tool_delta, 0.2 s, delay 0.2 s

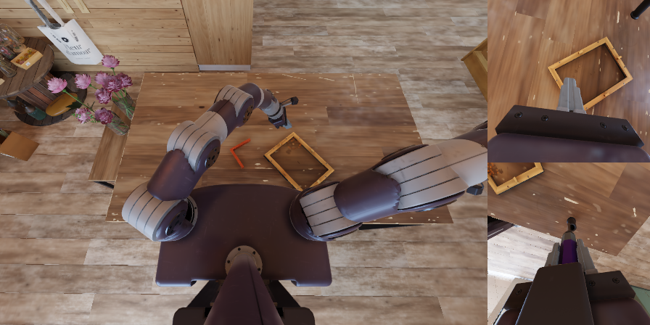R 635 674 217, -1 100 1, 86 1 50, 31. L 209 779 504, 58 82 0, 1 0 -100, 0. Base. Head 0 68. Camera 986, 0 93 37, 100 0 0

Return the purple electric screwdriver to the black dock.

R467509511499499500469 L500500500500500500501 B500500500
